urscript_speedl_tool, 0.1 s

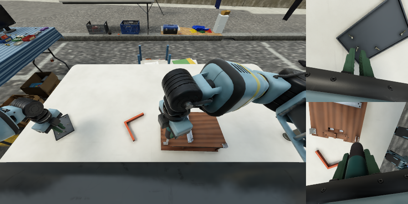R 63 377 168, 2 100 1, 39 0 -92, 33. L -514 574 260, 0 100 -1, 15 1 99, 11. Base. Camera 614, 0 78 62, 100 0 0

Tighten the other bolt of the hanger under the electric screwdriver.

speedl(in_tool([0.000, 0.000, 0.000, 0.00, 0.00, 0.00]), a=5) # right
rq_move(255) # right
speedl(in_tool([0.000, 0.000, 0.000, 0.00, 0.00, 0.00]), a=5) # left
rq_move(229) # left
set_base([0.000, 0.000, 0.00])
